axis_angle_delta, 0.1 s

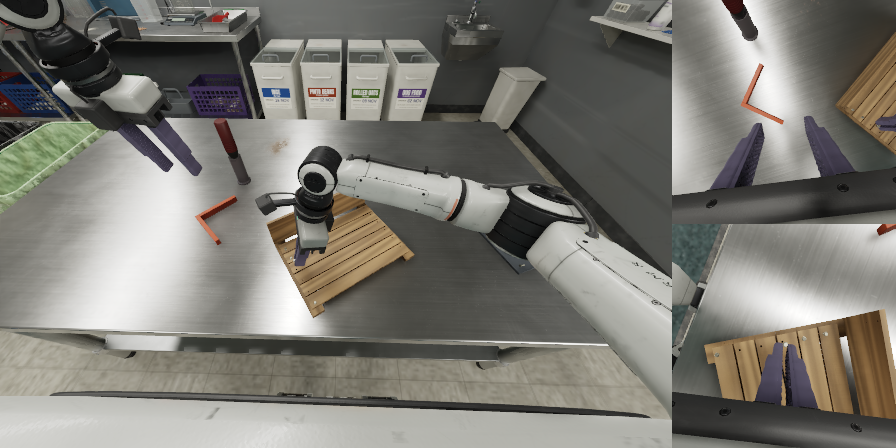R 418 97 62, -5 25 -97, 97 24 1, 6. L 514 329 255, 20 -4 -98, -17 -98 1, 56. Base. Head 2 51. Camera 146 2 532, 63 2 -78, 3 -100 0

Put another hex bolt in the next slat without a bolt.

right position: -0.1 0.0 -1.5; gripper: 0.0
left position: 0.0 0.0 0.0
base: 0.0 0.0 0.0
head: -0.1 0.0
